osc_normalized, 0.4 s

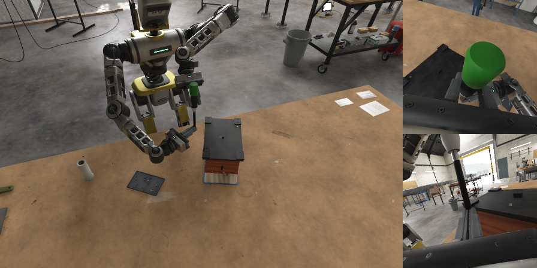R 517 -28 194, -25 97 6, 97 26 0, 1. L 524 -22 344, 78 -14 -61, -17 -98 0, 29. Base. Camera 1238 -380 960, -62 34 -71, 48 88 0

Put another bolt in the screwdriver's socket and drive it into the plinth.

[0.001, 0.000, -0.003, 0.000, 0.000, 0.000, 0.72, 0.000, 0.000, 0.000, 0.000, 0.000, 0.000, 1.00, 0.000, 0.000, 0.000]
